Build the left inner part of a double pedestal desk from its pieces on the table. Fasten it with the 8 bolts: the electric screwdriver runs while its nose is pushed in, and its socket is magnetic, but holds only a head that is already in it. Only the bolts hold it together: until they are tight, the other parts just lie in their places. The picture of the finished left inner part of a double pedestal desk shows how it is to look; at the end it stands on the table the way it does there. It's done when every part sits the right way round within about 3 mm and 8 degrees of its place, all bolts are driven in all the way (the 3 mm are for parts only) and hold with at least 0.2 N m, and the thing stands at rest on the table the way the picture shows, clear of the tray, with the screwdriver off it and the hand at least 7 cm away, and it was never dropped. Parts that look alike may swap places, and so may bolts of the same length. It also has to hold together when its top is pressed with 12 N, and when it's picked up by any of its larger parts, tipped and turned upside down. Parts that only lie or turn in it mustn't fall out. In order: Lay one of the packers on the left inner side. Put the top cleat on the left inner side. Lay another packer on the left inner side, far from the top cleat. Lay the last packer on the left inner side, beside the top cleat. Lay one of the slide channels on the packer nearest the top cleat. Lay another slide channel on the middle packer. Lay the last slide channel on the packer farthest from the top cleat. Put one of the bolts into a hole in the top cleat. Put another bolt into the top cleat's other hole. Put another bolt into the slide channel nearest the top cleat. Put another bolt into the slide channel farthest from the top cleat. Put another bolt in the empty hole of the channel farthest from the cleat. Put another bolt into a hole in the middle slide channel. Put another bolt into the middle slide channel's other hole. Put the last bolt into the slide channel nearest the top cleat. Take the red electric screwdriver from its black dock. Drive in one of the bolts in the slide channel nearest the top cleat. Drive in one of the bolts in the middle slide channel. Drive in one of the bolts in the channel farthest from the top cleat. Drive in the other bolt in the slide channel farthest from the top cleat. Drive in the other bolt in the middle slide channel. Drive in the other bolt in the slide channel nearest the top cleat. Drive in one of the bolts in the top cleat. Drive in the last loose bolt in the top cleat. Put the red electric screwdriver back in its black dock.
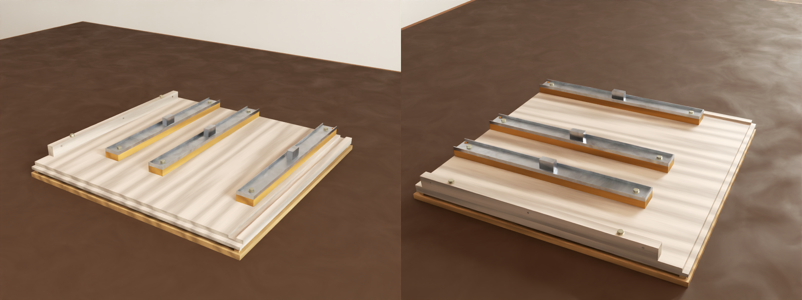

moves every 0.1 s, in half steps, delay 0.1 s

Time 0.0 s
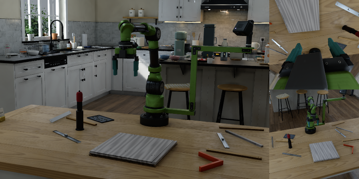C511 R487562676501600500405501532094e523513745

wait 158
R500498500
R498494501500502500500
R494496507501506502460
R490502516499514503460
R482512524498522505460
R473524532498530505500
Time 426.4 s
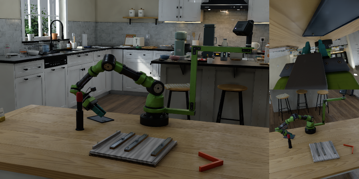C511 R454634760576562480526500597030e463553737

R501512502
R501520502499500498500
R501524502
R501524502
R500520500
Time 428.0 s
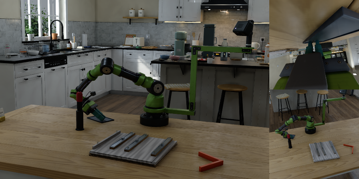C511 R454640760577561480525500597012e460558737

hold
hold
hold
hold
hold
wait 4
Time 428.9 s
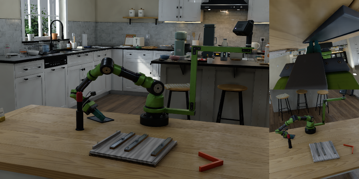C511 R454640760577561480525500597006e461558737

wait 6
R500498500
R500492500
R502484499498498501500
R507472492497496504500
R514462482494494507500
R522452472492488511500
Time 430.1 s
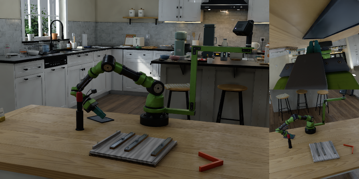C511 R456634759575563480523503597006e464551736

R532448459488482512500
R538454445483478517500
R542464434481474520500
R542476425480470523500
R539484418479470525500
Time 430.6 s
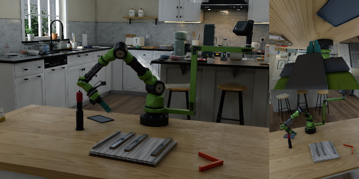C511 R466623743567573486498520598006e484532730

R533490414477468526500e579452490
R527492412477468526500
R524492409475468527500
R520494407475468527500
R516494406477468526500
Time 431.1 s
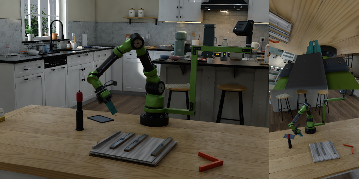C511 R474621718550586487462536585006e503521730

R512496408477468526500
R508500408475468527500
R505502407475468527500
R502504404475468527500
R499504403475468527500
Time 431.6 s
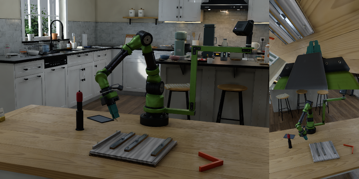C511 R476621693532592479429538560006e511519730

R498502402477468526500
R498500397475468527500
R502500395475468527500e511508473
R503502397476468529500
R499504399476468529500
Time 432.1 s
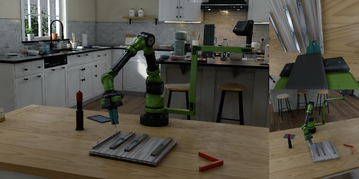C511 R476622667518593468409528530006e513520725

R497506400475468527500
R496506402477468526500
R496508411479470525500
R498512424481476522500
R499518441483482517500
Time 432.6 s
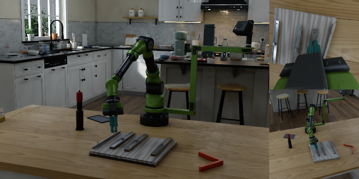C511 R476624641507588453400507498006e512525717

R497520461490488511500
R495518480494492507500
R497512493
R497508499
hold
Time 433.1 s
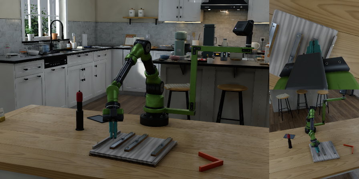C511 R476628634505585447401499489006e508529712

hold
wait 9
R500504500
R500514500
R499522498
R499518498
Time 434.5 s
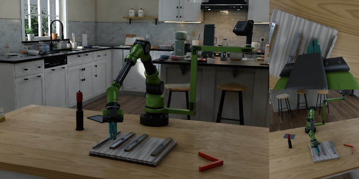C511 R475630634505585447401499489006e506530711

R500512500
R500508500
R500506500
R500506500
hold
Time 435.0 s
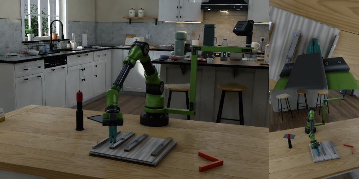C511 R475633634505585447401499489006e505531710

R500504500
hold
hold
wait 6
R500502500
R500504500500500500514
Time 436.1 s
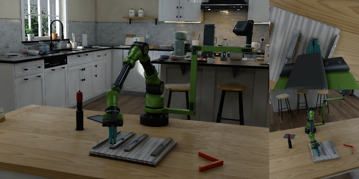C511 R475634634505585447401499489006e505532710

R500504500500500500507
hold
R500500500
hold
hold
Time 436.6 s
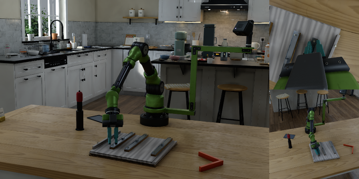C511 R475634634505585447401499489013e505532710

hold
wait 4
Re457500527
hold
hold
hold
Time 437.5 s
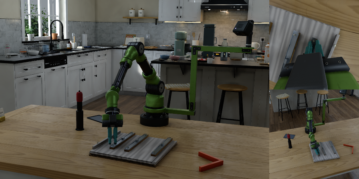C511 R475634634505585447401499489013e499532713

hold
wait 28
R500494500
R501488502500500500540
R497474504497502499540
R494456507497504499540
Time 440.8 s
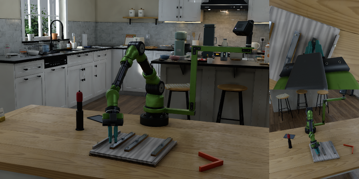C511 R475631634505584447401499489013e500530715

R489438510496508500540
R485422509493510499540
R475412514492514497539
R465406521491520495500
R462406527491522495500
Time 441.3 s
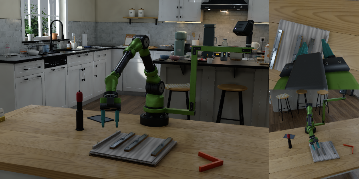C511 R470610638500581441400501502053e508521725

R462408531491524495500
R463410535493526494500
R459414539495528494500
R455420545495530494500
R453424551497532493500
